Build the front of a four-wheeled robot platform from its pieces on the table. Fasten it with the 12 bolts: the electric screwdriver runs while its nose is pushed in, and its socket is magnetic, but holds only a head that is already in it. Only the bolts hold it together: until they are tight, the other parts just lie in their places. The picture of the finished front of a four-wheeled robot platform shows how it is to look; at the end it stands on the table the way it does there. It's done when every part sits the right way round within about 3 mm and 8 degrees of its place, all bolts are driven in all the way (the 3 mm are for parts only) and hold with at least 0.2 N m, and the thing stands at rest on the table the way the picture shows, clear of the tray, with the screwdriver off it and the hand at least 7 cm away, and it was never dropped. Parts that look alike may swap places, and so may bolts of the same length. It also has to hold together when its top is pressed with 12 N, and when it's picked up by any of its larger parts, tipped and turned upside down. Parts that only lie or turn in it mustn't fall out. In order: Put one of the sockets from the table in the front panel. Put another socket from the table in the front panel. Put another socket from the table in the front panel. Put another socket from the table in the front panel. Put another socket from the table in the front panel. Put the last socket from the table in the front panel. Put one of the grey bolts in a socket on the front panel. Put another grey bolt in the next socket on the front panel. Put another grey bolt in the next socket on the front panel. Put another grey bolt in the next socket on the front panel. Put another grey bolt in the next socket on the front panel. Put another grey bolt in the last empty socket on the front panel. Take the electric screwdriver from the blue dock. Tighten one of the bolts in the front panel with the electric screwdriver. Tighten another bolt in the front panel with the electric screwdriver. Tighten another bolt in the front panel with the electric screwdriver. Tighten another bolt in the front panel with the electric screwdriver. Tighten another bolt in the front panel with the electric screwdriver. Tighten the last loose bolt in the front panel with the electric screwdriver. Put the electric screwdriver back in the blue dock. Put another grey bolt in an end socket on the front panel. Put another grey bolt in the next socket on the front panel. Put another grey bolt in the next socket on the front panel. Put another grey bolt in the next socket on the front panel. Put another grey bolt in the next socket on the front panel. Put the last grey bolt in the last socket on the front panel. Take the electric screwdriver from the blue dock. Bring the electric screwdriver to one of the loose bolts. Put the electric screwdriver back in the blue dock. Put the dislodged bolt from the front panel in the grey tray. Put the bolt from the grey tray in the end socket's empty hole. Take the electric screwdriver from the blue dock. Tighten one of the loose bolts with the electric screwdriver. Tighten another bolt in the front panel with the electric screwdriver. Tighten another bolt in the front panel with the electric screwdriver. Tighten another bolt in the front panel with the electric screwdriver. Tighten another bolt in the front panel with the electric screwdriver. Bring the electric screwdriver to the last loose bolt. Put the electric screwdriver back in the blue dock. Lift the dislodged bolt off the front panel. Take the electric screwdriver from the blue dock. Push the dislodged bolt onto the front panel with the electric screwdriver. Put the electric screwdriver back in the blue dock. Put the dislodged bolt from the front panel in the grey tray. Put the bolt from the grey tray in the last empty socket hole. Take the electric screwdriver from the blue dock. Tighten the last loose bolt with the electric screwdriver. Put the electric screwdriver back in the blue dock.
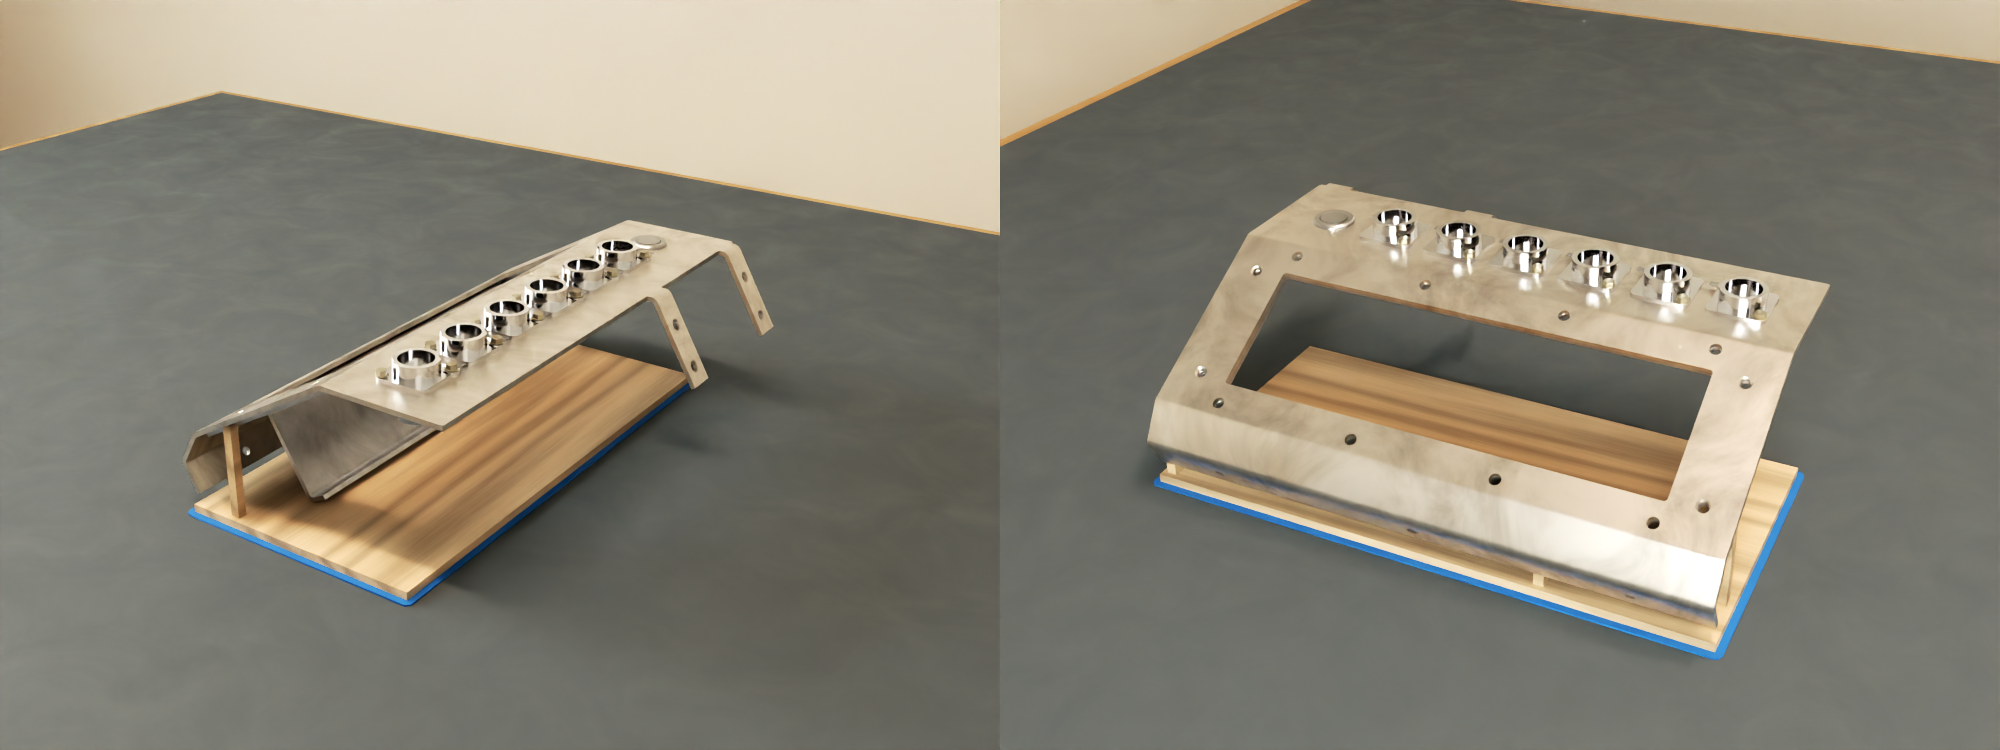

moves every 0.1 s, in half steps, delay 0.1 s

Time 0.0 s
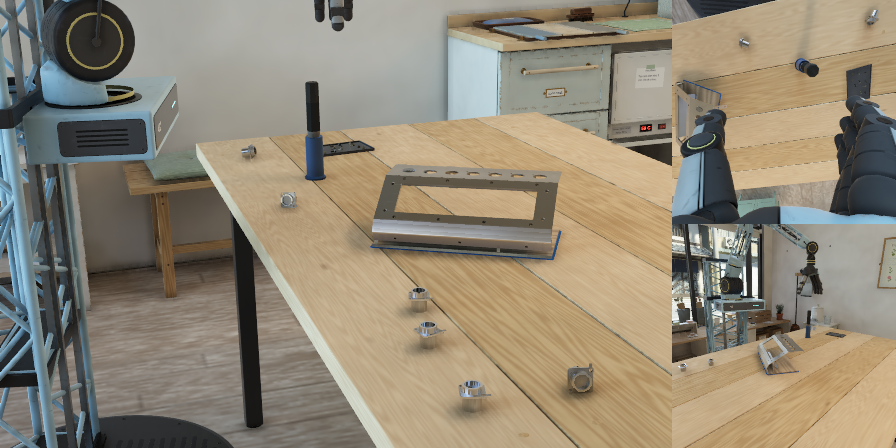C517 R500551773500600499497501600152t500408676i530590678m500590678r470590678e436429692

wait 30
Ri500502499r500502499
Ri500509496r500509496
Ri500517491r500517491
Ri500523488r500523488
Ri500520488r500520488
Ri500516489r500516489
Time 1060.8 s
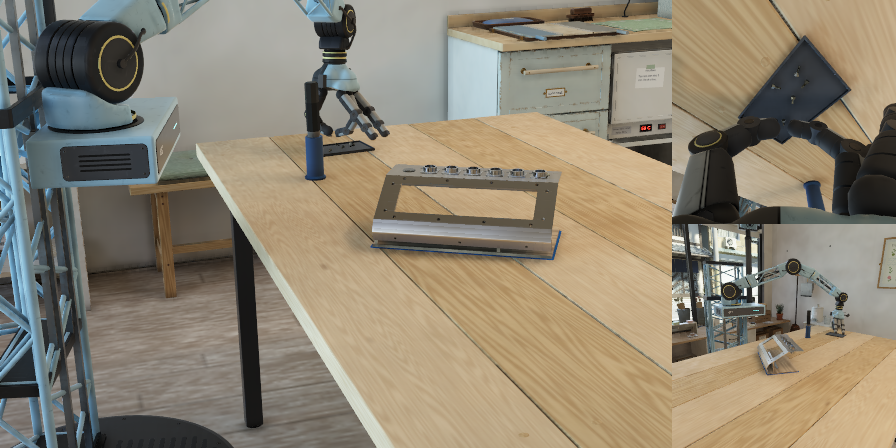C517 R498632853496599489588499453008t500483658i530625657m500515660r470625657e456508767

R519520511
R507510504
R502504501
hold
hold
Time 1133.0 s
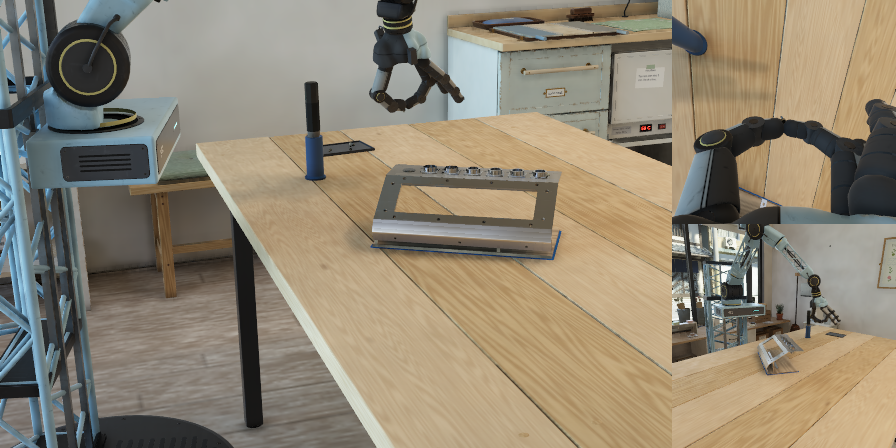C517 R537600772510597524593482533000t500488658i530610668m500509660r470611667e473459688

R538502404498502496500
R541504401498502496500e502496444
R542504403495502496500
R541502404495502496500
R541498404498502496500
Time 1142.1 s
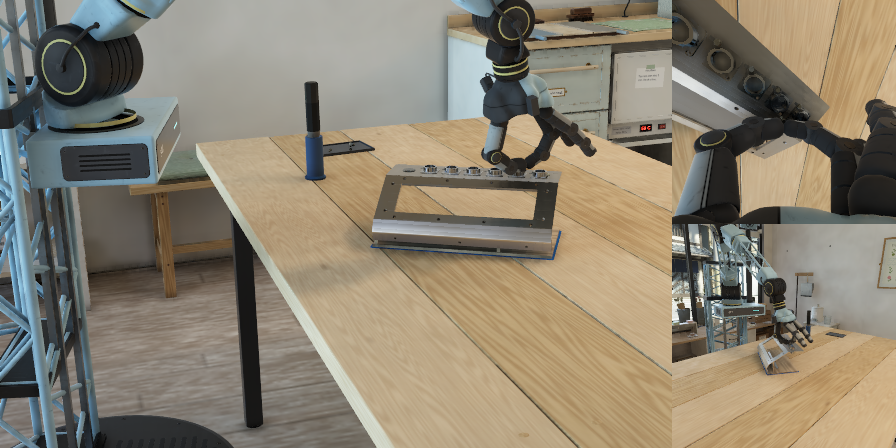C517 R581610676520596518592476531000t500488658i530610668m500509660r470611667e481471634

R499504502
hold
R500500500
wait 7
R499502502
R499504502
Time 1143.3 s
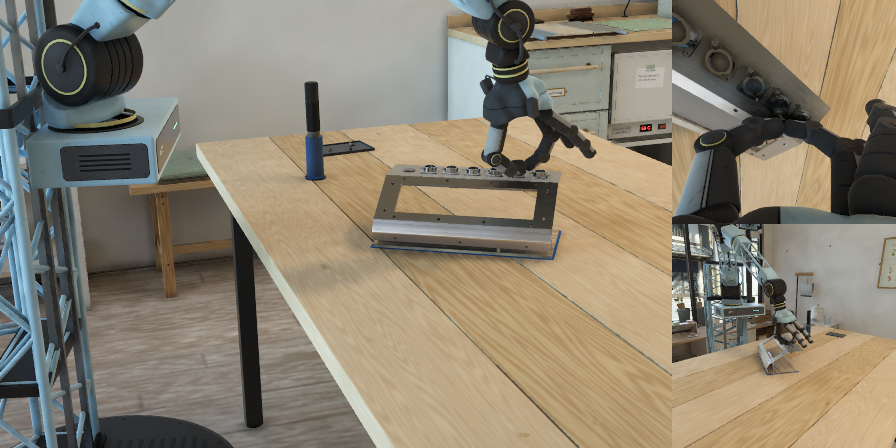C517 R581610676520596518592475530000t500488658i530610668m500509660r470611667e481471634

R500504500
R500504500
R500504500
hold
R500502500
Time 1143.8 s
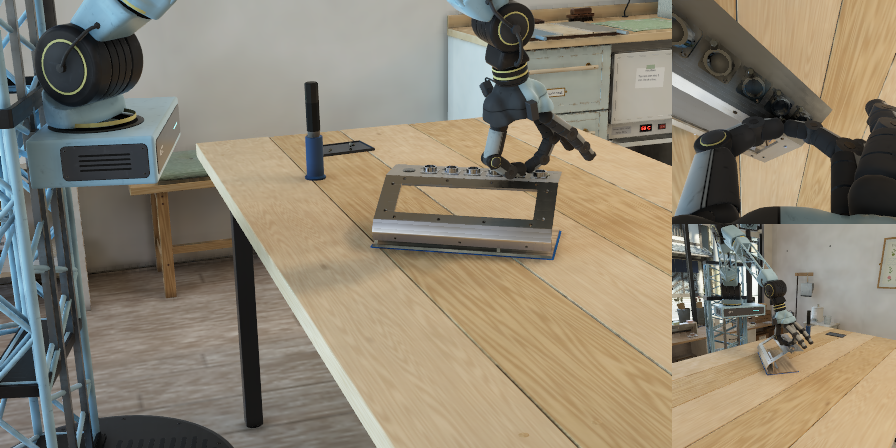C517 R581612676520596518592476531000t500488658i530610668m500509660r470611667e482472634

R500502500
hold
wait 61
R500502500
R500504500
hold
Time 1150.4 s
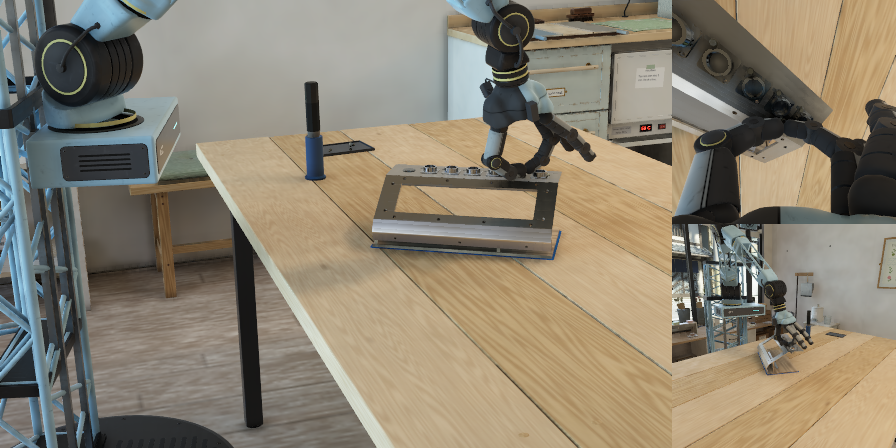C517 R581612676520596518592475530000t500488658i530610668m500509660r470611667e482472634

Rt500501499i500506496m500499499r500505496
Rt500499500i500510493m500501500r500509493
Rt500497500i500510492m500504500r500511492
Ri500509493m500504500r500508494
Rt500497500r500505496
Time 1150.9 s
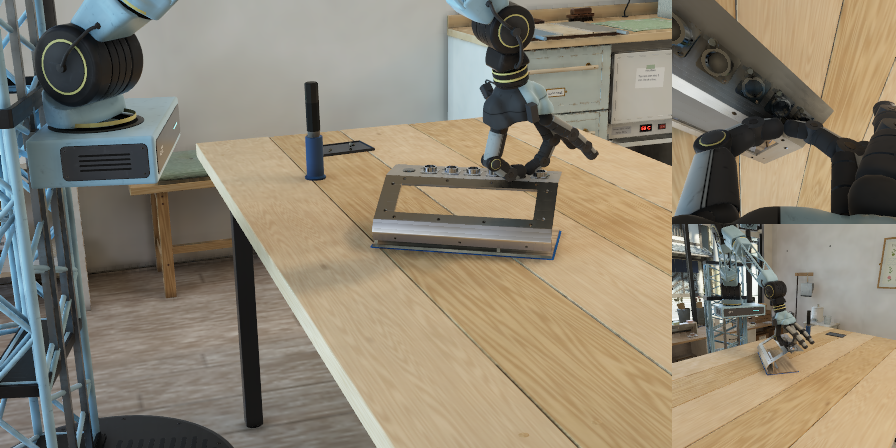C517 R581612676520596518592475530000t500487658i530618662m500510660r470619662e482472634

Ri500504497r500503498
hold
R498496499
R498494499
R500490500
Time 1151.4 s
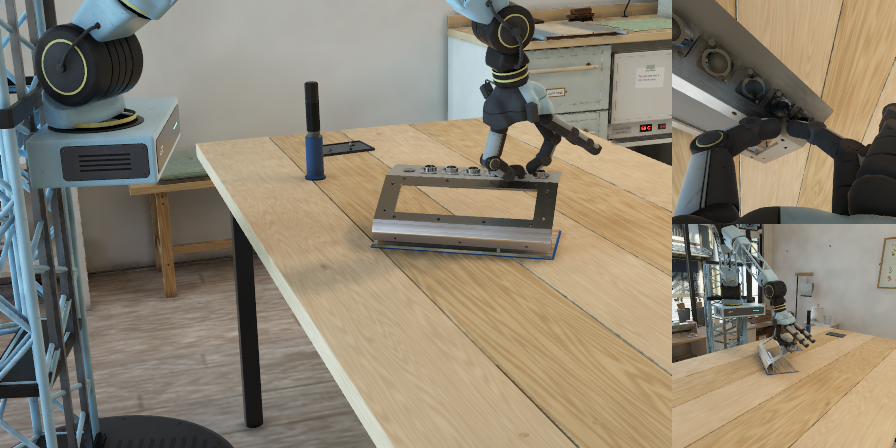C517 R581612676520596518592475531005t500485658i530624657m500513660r470625657e482472634

R499488502t500498500m500502500
R499486502
R500488500
hold
hold
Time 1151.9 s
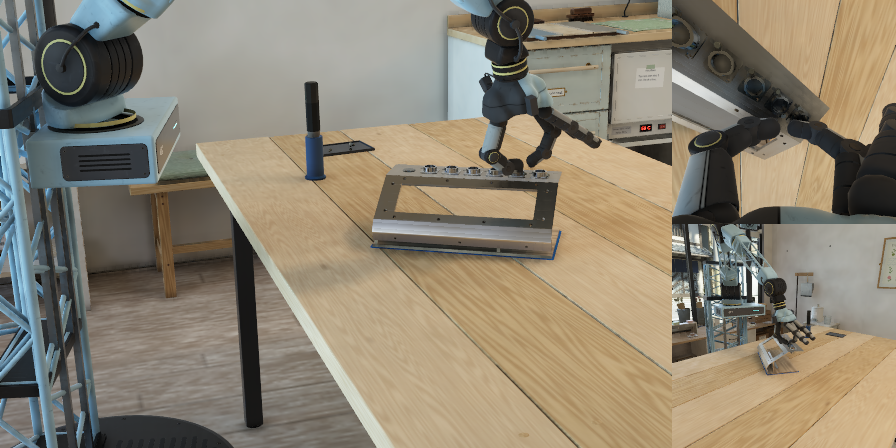C517 R581609676520596518592475530008t500483658i530624657m500515660r470625657e481471634

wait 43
R500492500
R500470500
R494456513
R479462547
R463480579
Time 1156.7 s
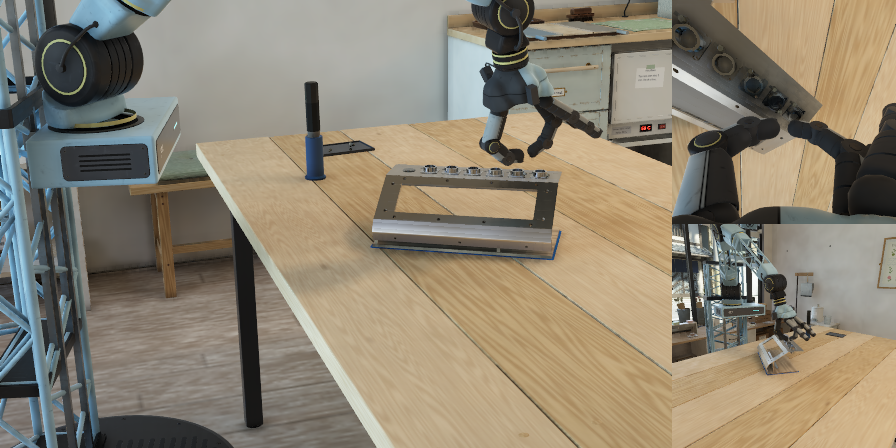C517 R581604677520596518592475530009t500483658i530624657m500515660r470625657e478468635

R456490593499504502500
R454496595499506502500
R454500595496508502500
R453500596495510503500
R450496597496510505500
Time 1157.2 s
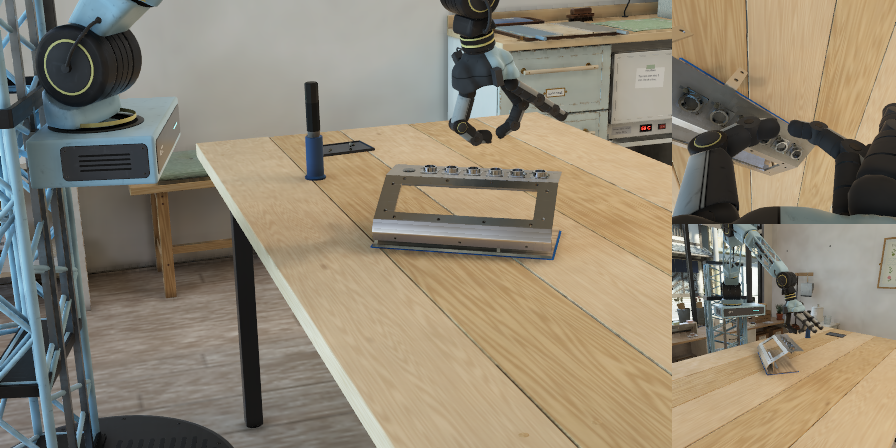C517 R569601700520597516593476527009t500483658i530624657m500515660r470625657e474460652

R450494594496510502500e484482572
R450498597495512503500
R452498601495514503500
R452500601495514503500
R453498596495514503500
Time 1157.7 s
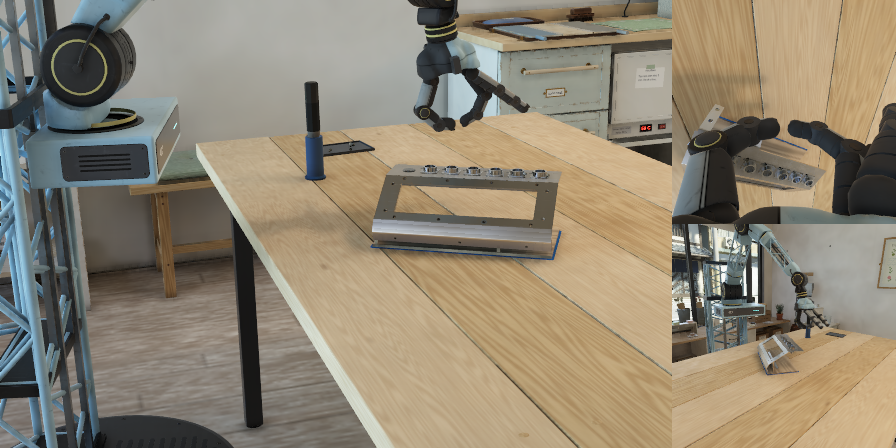C517 R556600726519598509597480517009t500483658i530624657m500515660r470625657e470455674

R454498595495514506500
R454502595495514506500
R454502595496514505500
R454498595495516503500
R454498595493516505500e493514562
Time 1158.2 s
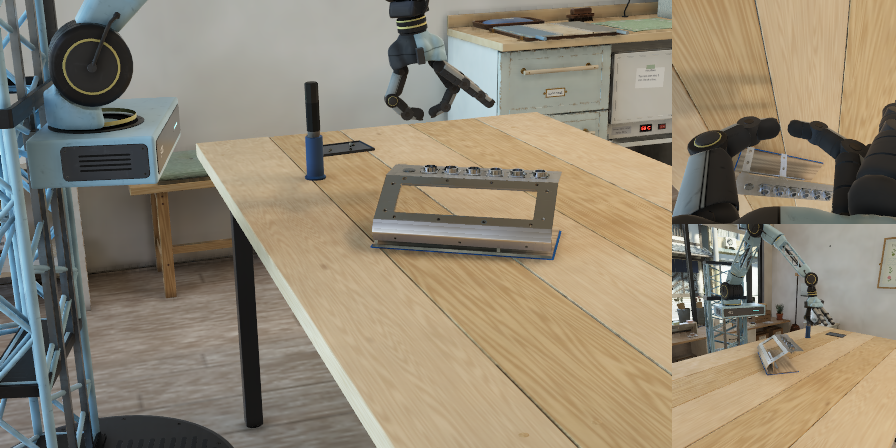C517 R543601752515599503599485504009t500483658i530624657m500515660r470625657e466455694

R454498595495516506500
R454500595495516506500
R455498598496514505500
R453500599496514505500
R454500595496516507500
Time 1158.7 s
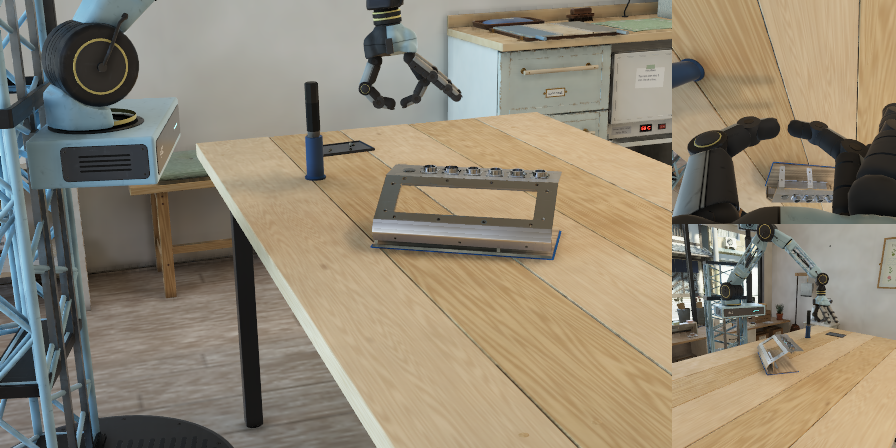C517 R530600778511599496599489489009t500483658i530624657m500515660r470625657e464460711

R453500596496516507500
R453500596498514506500
R452500595498512506500
R454498595499512504500
R456500596499512504500e497538557
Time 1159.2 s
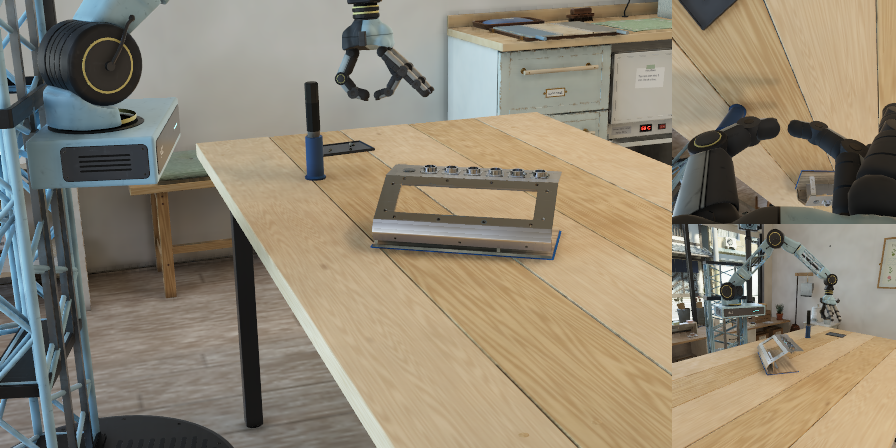C517 R517600804504600491597494476009t500483658i530624657m500515660r470625657e462468728

R455500598499512504500
R453502596499512504500
R450504597499510504500
R453508594499508504500
R458520587499506504500
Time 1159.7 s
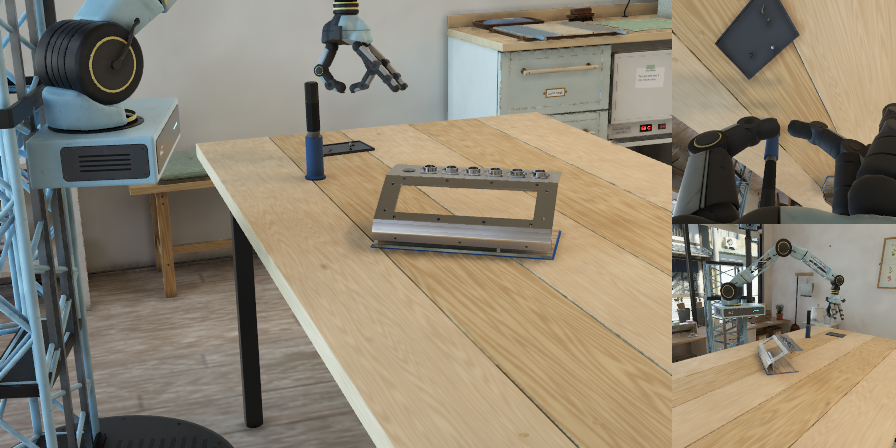C517 R504600830499599489594497465009t500483658i530624657m500515660r470625657e460480745

R461544577499504502500
R467570561500504500500
R479590537e508560538
R493600515503500500500
R502600501
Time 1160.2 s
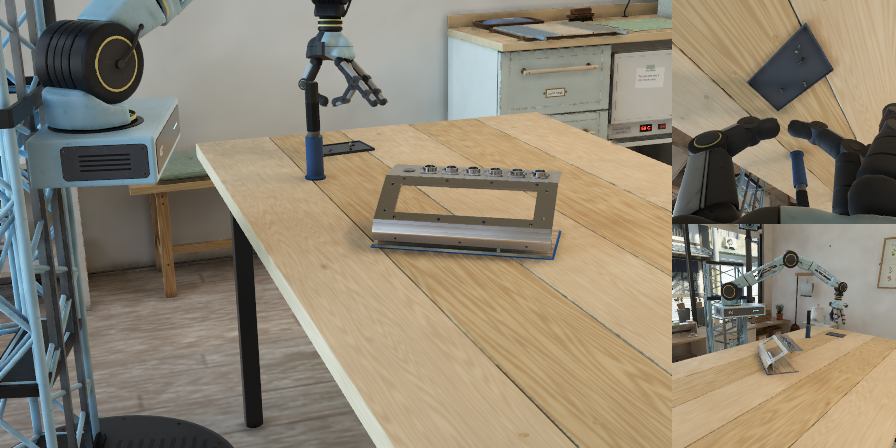C517 R495614848496599487592498461009t500483658i530624657m500515660r470625657e458497760

R501590498
R503564497
R504538498
R503516497
hold
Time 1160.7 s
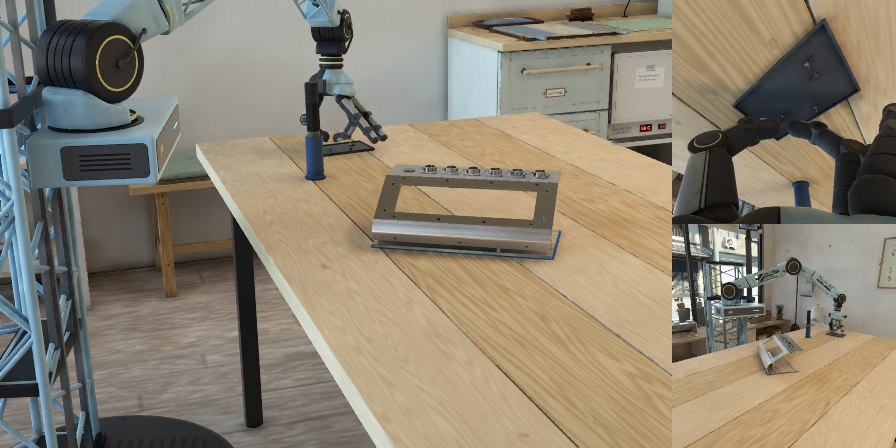C517 R495635849496599488592499461009t500483658i530624657m500515660r470624657e461507764

hold
hold
hold
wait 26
R500502500t500501500m500499500
R497510500t500502499i500497503m500498499r500497502
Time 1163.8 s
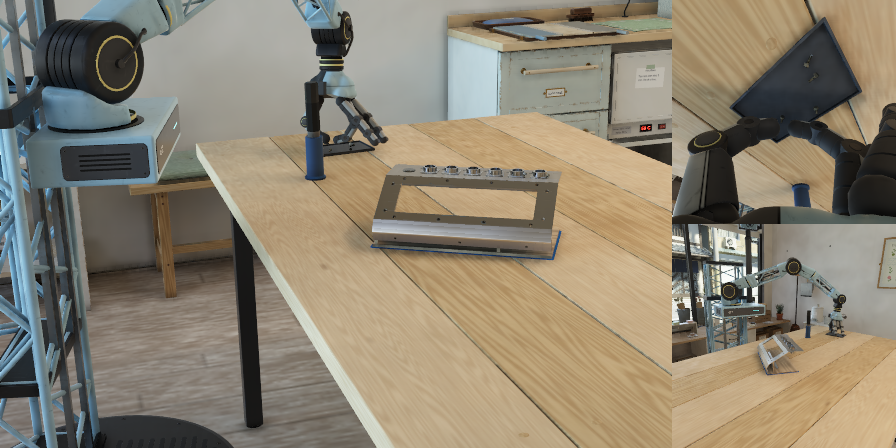C517 R495635849496599488592499461009t500483658i530624657m500515660r470624657e461507764

R497516500i500494505r500496504
R498516499i500493506r500494505
R500512500i500496503r500493505
R500510500i500496503r500496503
R500506500i500496502r500496503
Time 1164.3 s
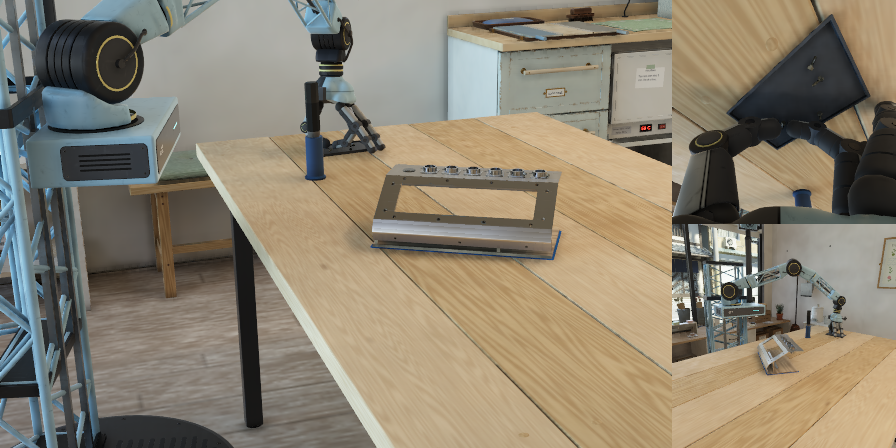C517 R495639849496599488592499461006t500484657i530618663m500513659r470617663e461509765

Rt500501500i500497502m500499500
R498500499t500500501i500508493m500500501r500508493
R498502499i500511491
hold
Ri500503497r500504497
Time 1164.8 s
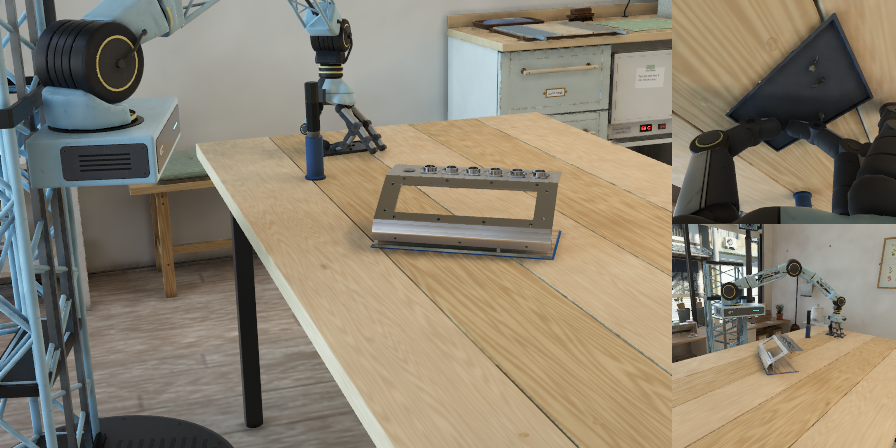C517 R495640849497599488592499461005t500484658i530624657m500513660r470622659e461510765

hold
Ri500499501
hold
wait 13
R500498497
hold
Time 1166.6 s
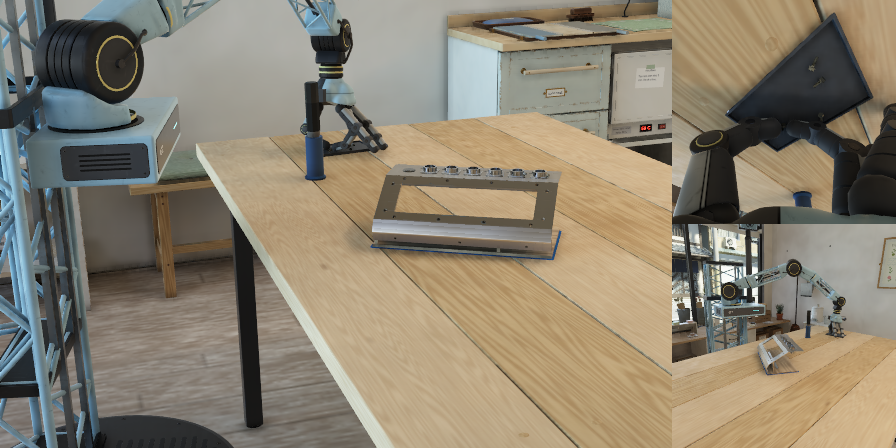C517 R495640849496599488592499461006t500484658i530625656m500513660r470625657e461510765

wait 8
Rt500502500m500498500
Rt500505500m500495500
hold
Rt500505500m500495500
Rt500500499m500499499
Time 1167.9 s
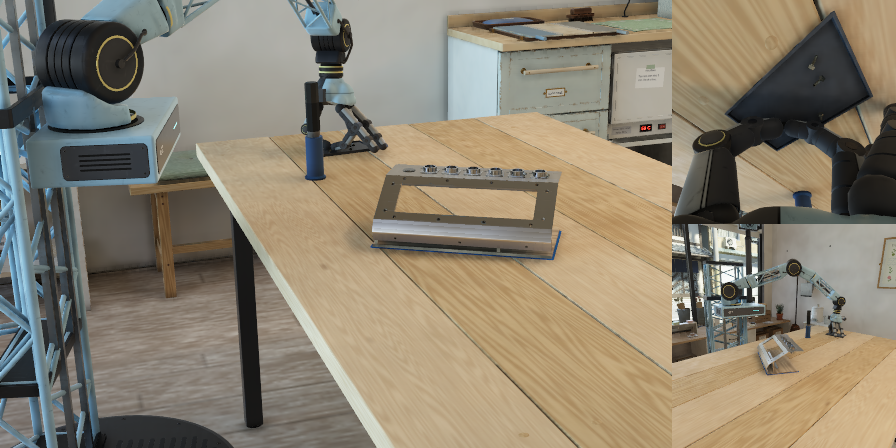C517 R495640848496599488592499461000t500487658i530625656m500510660r470625657e461510765

Ri500496504m500498498r500497503
Rt500500498i500494505r500495504
Rt500502499i500493506m500497499
Rr500496503
Ri500495504r500495504
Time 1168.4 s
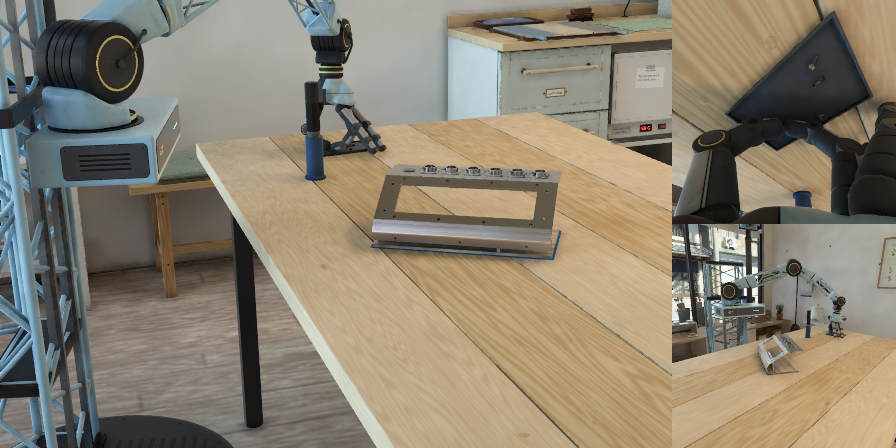C517 R495640848496599488592499461000t500487658i530620661m500510660r470620661e461510765

Rr500495504
hold
Ri500497502r500497502
hold
hold
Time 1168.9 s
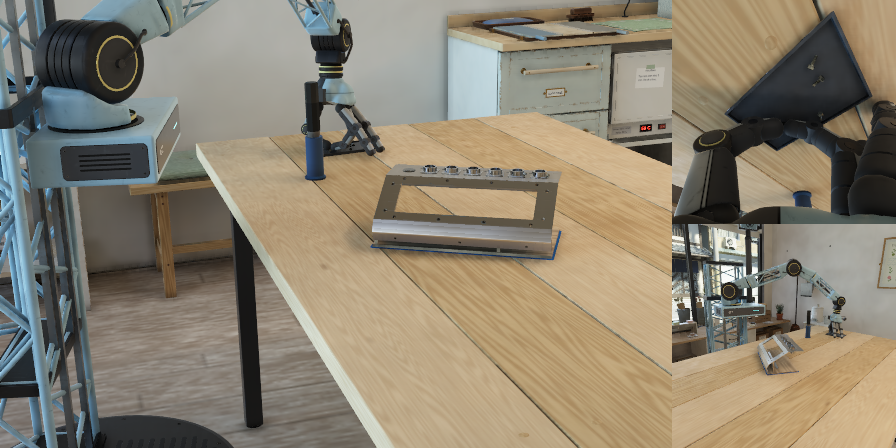C517 R495639848497599488592498461000t500487658i530616664m500510660r470614665e461509765

hold
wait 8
Rm500497498
hold
hold
hold
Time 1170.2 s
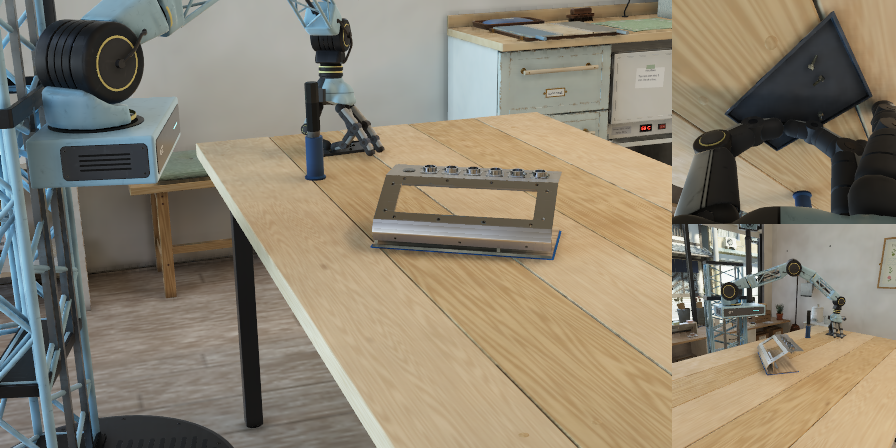C517 R495639848497599488592498461000t500487658i530616664m500510660r470614666e461509765

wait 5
R500498500500496500500
R498492499504490498500
R498486499512476495500
R501482493522454490500
R499484489530436486500
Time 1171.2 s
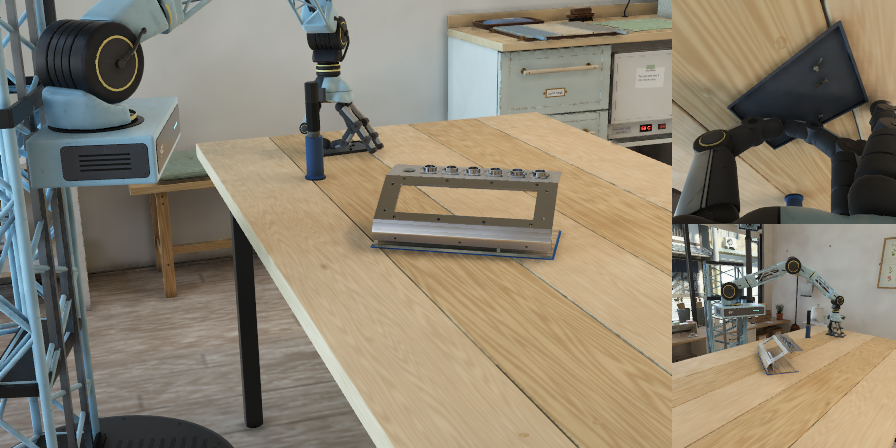C517 R495638848501600494596497474000t500487658i530614665m500510660r470614666e460506763

R498488483535428490500e540434424
R501494480534432494500
R504500480531442497500
R502504486523458501500
R502508488513480503500
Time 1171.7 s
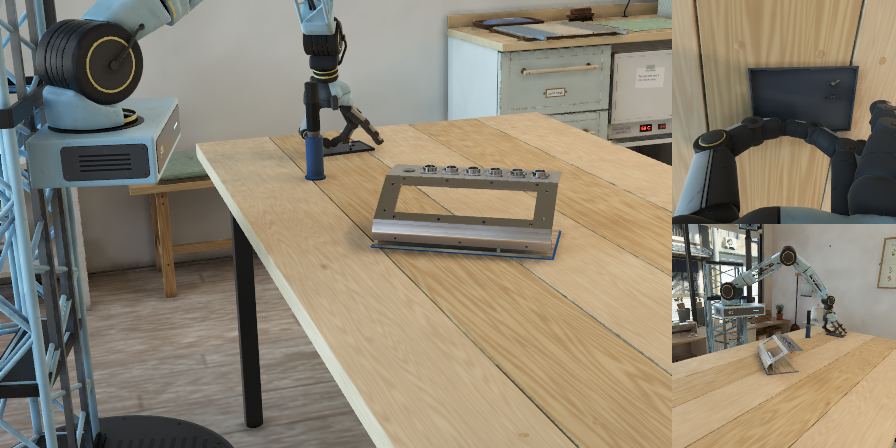C517 R495636845503597524595490531000t500487658i530614665m500510660r470614666e471492746

R504510493
R501506496502500501500
hold
hold
hold
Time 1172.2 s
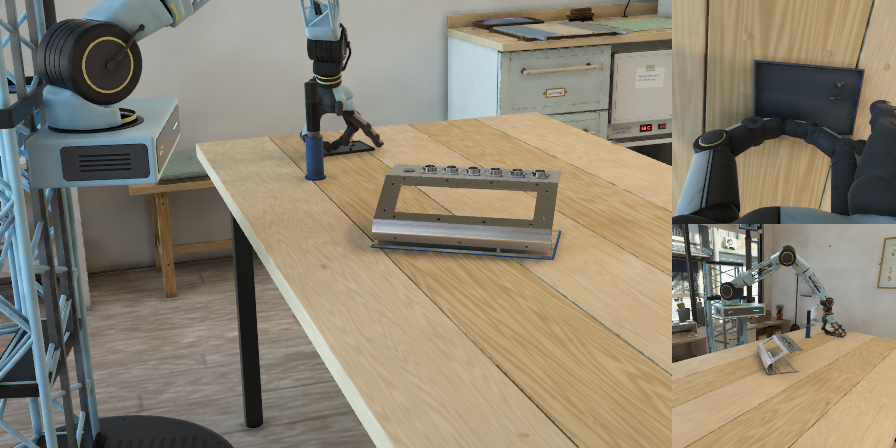C517 R495638844500596528593490535000t500487658i530614665m500510660r470614666e476493741

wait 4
R500500500i500499501r500499501
R500504500i500498502r500498501
R501504498i500497502r500498502
R503502497r500498501
R502500494i500499500
Ri500499500
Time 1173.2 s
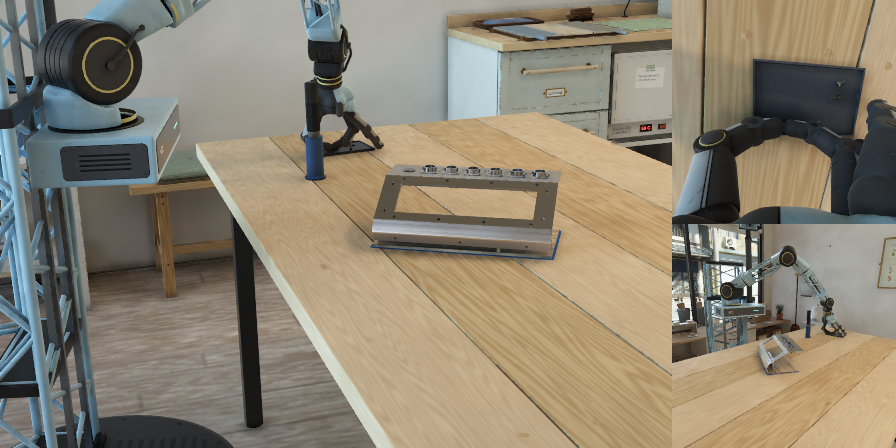C517 R496639843500596528593490535000t500487658i530611668m500510660r470612667e476493741

R501500496
hold
R503498497r500500501
R503498497
R503498497
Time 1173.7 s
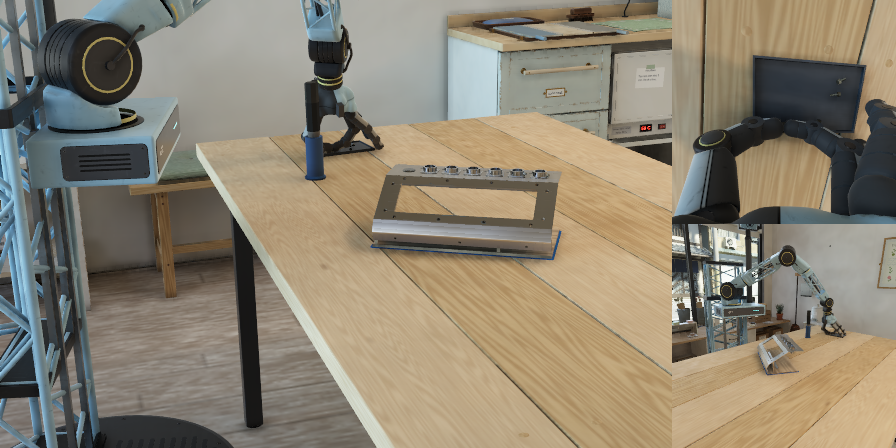C517 R496639843500596528593490535000t500487658i530610668m500510660r470611667e477493741

R503498497r500501499
R503498497r500503498
R503498497
Rr500501499
R501498498r500502498
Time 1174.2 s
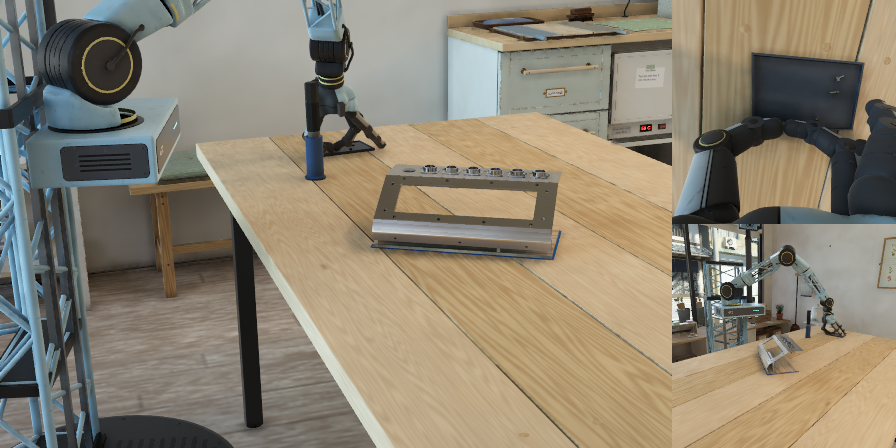C517 R497638842500596528593490535000t500487658i530610668m500510660r470614666e477493740

R501498498
R501496498r500499500
Rr500496502
R498496499r500495503
R498496499m500497499
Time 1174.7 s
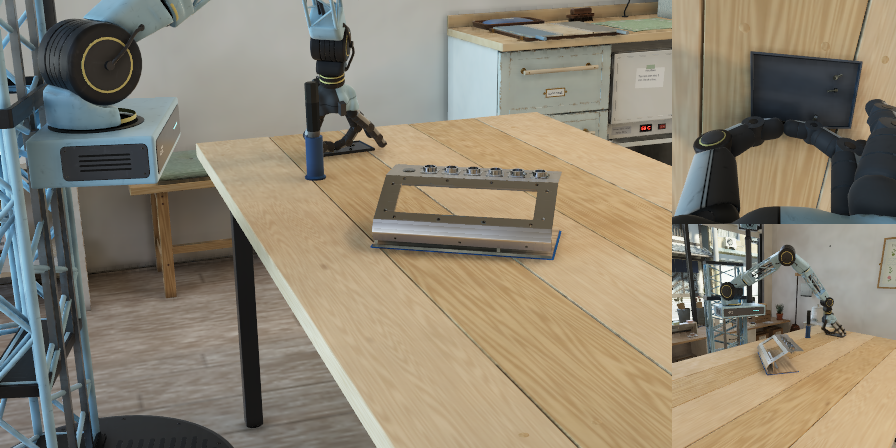C517 R497638842500596528593490535000t500488658i530610668m500509660r470613666e477492739

R500494500
R499490502
R497484503
R492484509
R490488515
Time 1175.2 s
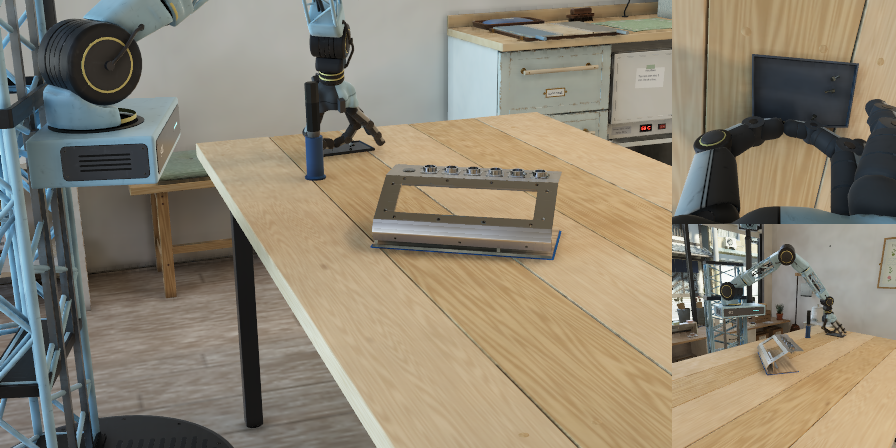C517 R497635842500596528593490535000t500488658i530610668m500509660r470610668e477491739

R492494516
R494496513
R496498507
hold
Rm500497498
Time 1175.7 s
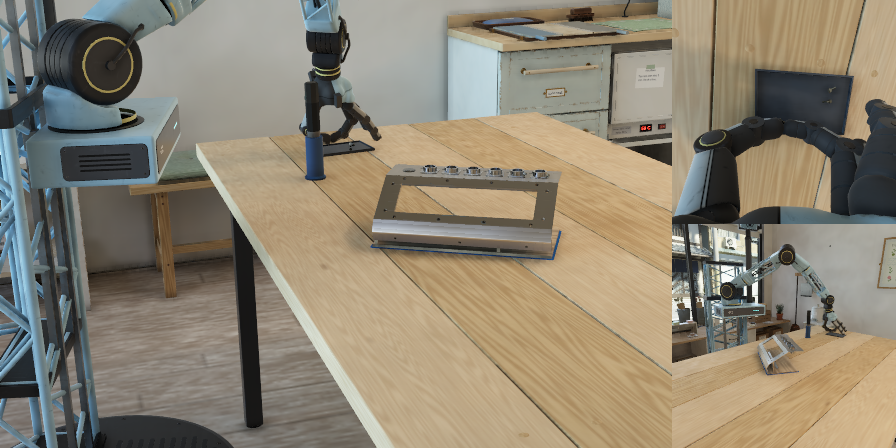C517 R495634846500596528593490535000t500488658i530610668m500509660r470610668e475491741

hold
hold
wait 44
R500498500
R500480500
R500456500
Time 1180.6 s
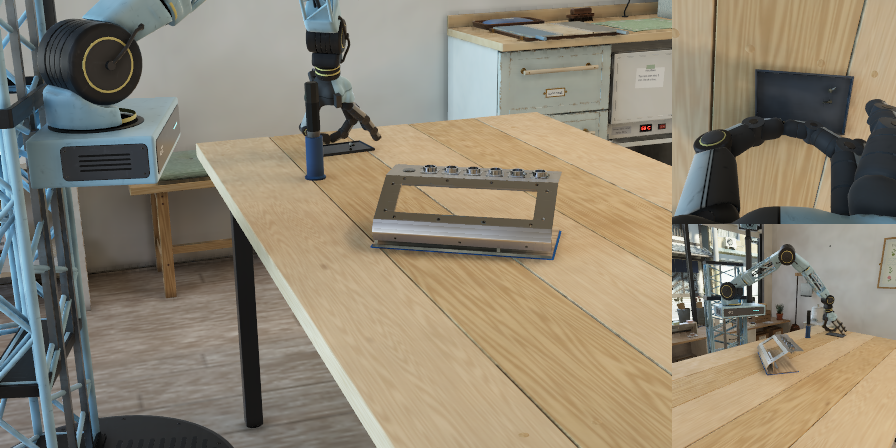C517 R495634846500596528593490535000t500488658i530610668m500509660r470610668e475491741

R500426500e493464474
R500406500
R500398500
R497398500498498499500
R499396502498496499500m500496498
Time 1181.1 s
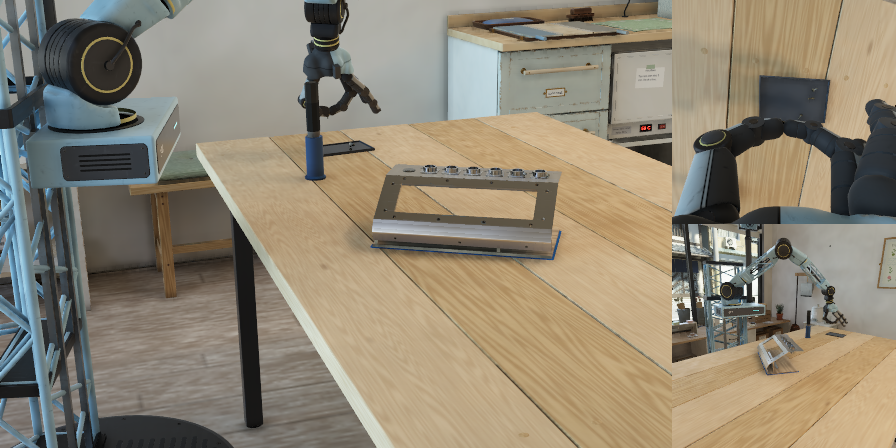C517 R495614846500596528593489535000t500488658i530610668m500509660r470610668e472481734

R501396498498494499500e485460464
R508402484498494499500
R515412466498494499500
R526428444501494498500
R534450425501494498500
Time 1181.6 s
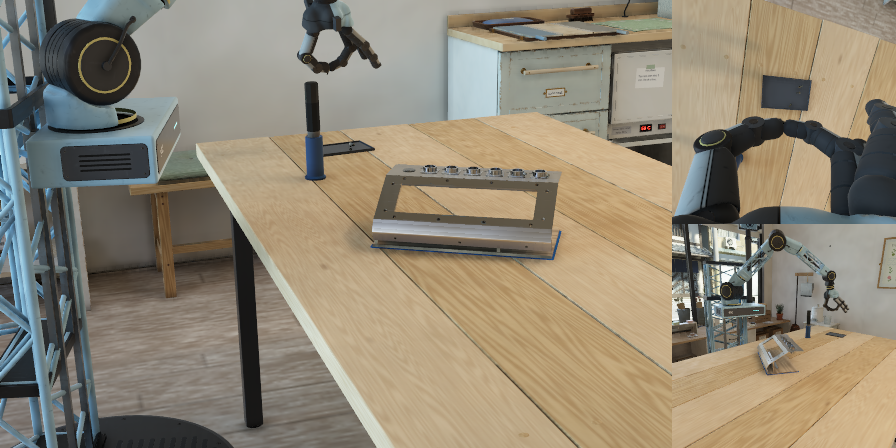C517 R496587842501596528591487539000t500488658i530610668m500509660r470610668e467468724

R540474411498494499500
R541490407498494499500
R541500407500492497500e512482429
R544500407500492497500
R543502405498492499500
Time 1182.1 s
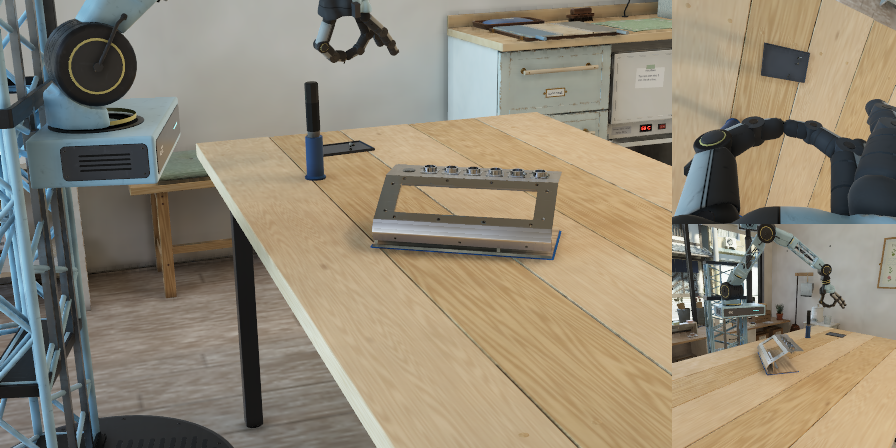C517 R506580820503596528588484545000t500488658i530610668m500509660r470610668e467459705

R540500406500492497500
R541502404500492497500
R541502404500494497500
R543500405500492497500
R541498404500492497500e505494431
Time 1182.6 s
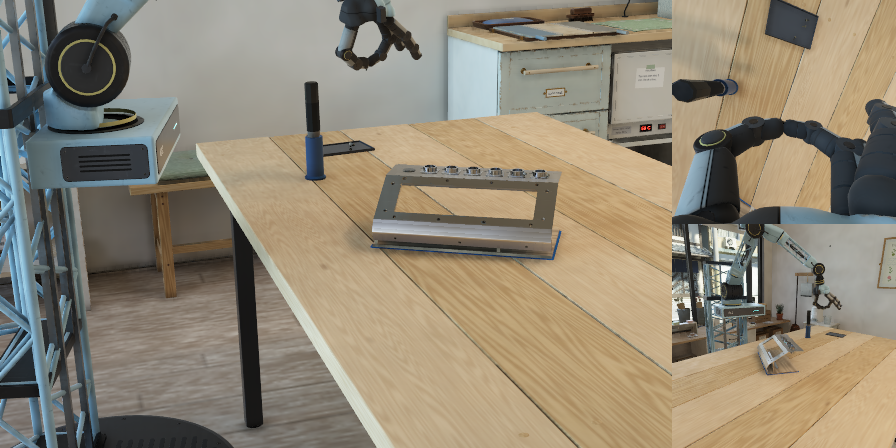C517 R518580794503596529584482551000t500488658i530610668m500509660r470610668e468455686

R543500405500492497500
R543502408500492497500
R540500408500492497500
R543498405500492497500
R544496404500492497500
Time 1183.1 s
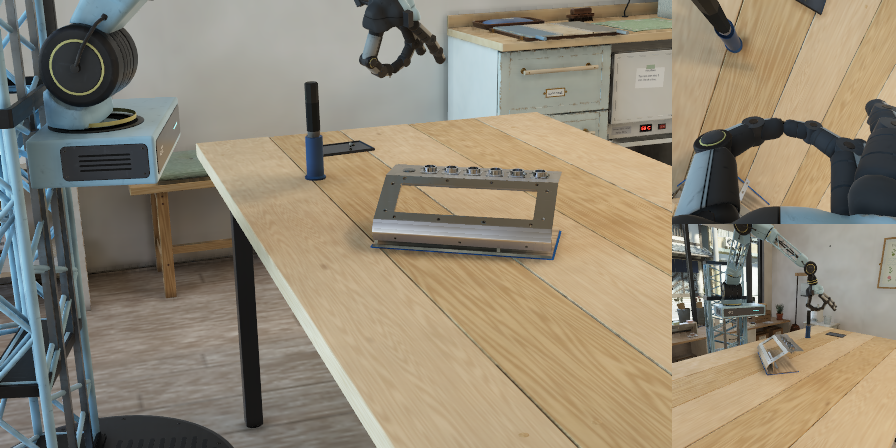C517 R529580769504595530579478557000t500488658i530610668m500509660r470610668e468454668

R543500405500492497500e501508433
R540500406500492497500
R540502403500494497500
R541502404500494497500
R541502404501494498500
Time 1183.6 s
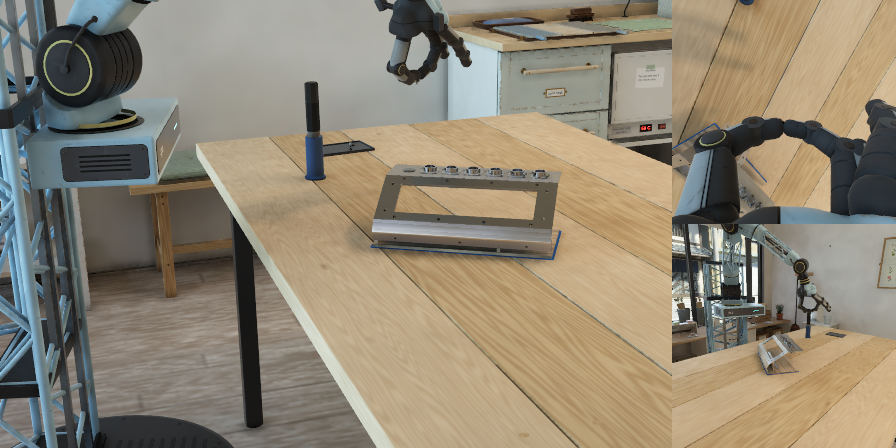C517 R541580743505595531574476563000t500488658i530610668m500509660r470610668e468455651

R541500407501494498500
R540500408500494497500e500518438
R540502408500494497500
R541502407500494497500
R540500408501494498500
